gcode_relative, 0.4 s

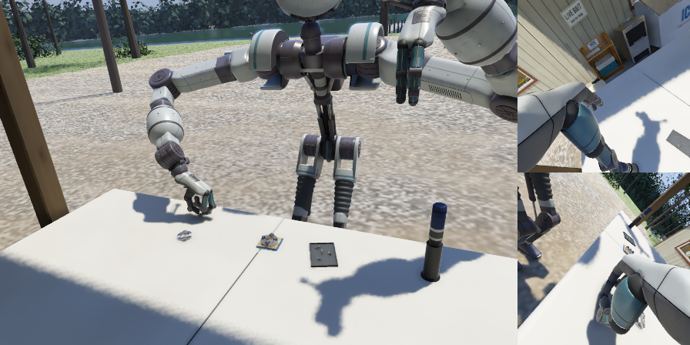R 501 -325 11, 20 -1 -98, 0 100 -1, 1, tips 24 43 133, 27 73 135, 9 56 79. L 591 378 508, 0 0 -100, -100 0 0, 119, tips 21 14 152, 30 -130 154, 6 -130 154. Base. Camera 1448 436 675, -81 -43 -39, -43 90 -8

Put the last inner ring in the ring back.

T1 G91 G1 X0.5 Y-0.7 Z0.9 A0.1 B-22.3 C-0.1 S0.0
